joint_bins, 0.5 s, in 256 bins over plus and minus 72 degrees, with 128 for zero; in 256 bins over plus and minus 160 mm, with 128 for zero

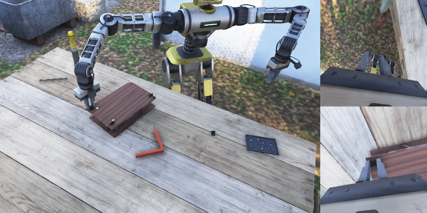R joints 62 97 -83 69 -79 72 -62, 263 -673 95, 1 0 -100, -52 85 -1, 19. L joints 110 60 -112 114 -83 82 62, 401 259 181, 1 0 -100, 18 -98 0, 30. Torso joints 382. Base. Camera 1151 -653 921, -67 26 -70, 31 95 6

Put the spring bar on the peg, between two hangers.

128 128 128 128 128 128 128 78 128 128 128 128 128 128 128 68 128 128 128 128
